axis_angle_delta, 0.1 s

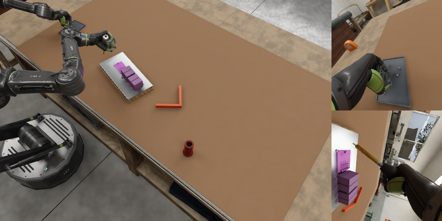R 537 -379 957, 25 -86 -45, 97 26 4, 0, tips 36 64 103, 20 35 72, 6 34 72, -9 30 68, -20 29 66. L 609 150 782, 15 -16 -98, -86 -50 -5, 0, tips 17 -36 106, 18 -58 108, 7 -43 74, -10 -40 66, -21 -39 60. Base. Camera -36 -1171 1863, 42 35 -84, 64 -77 0

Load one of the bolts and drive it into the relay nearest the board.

right position: -1.3 -4.3 1.0; rotation: -0.95 0.14 -0.27 9.2; thumb: -0.2 1.0 -0.6; index: 0.1 0.8 -1.8; middle: 0.0 0.7 -2.0; ring: 0.0 0.9 -2.1; little: -0.1 1.0 -1.8
left position: 0.0 0.0 -0.3; rotation: 0.72 0.00 0.69 0.2; gripper: 0.0; thumb: 0.0 0.0 0.1; index: 0.0 -0.1 0.0; middle: 0.0 0.0 0.0; ring: 0.0 0.0 0.0; little: 0.0 0.0 0.0
base: 0.0 0.0 0.0
